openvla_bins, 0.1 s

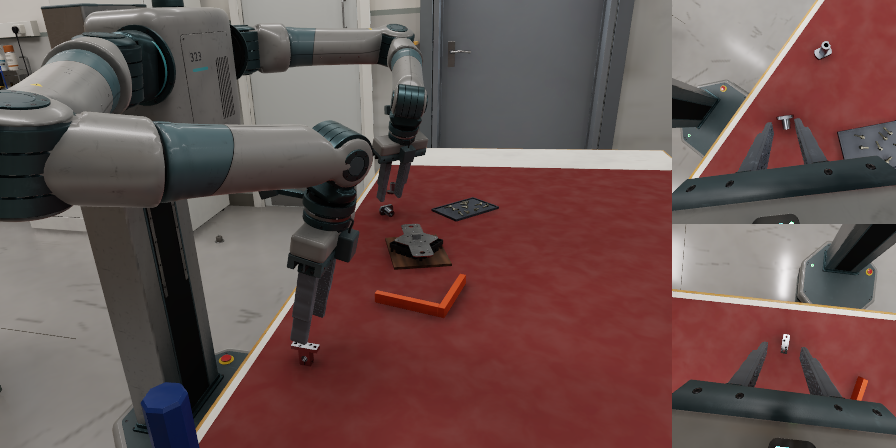R -39 142 739, -16 88 44, 32 -38 87, 60. L 138 -78 1289, -10 76 65, 89 -22 39, 40. Base. Camera 488, -6 -92 -38

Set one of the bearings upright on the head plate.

128 128 128 128 128 128 120 129 133 130 142 126 134 80 128 128 128
